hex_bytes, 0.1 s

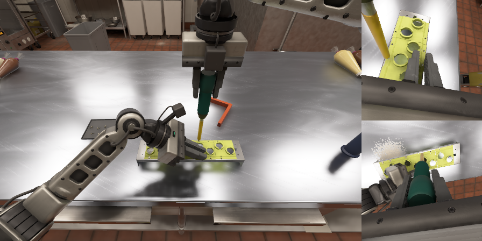R 57 214 308, -1 100 2, 100 1 0, 34. L 57 379 251, 82 58 0, -1 0 -100, 10. Base. Head 0 45. Camera 441, 0 71 71, 100 0 0

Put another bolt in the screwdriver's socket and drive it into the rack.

8007FE80E800800800C6B800800800800800800E7B800800800800800
